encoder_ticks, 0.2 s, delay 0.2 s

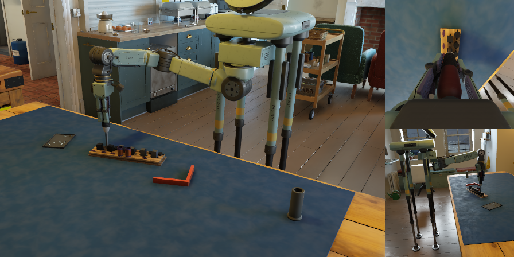R joints 86 102 -81 83 -79 100 -110, 641 -384 172, 0 0 -100, -94 -34 0, 30. Torso joints 612. Base. Camera 1690 680 707, -79 -49 -37, -53 85 2
3021,3204,1125,2995,1147,3187,791,30,612,0,0,2048

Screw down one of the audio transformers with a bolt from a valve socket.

3020,3200,1121,2995,1145,3184,791,1,611,0,0,2048
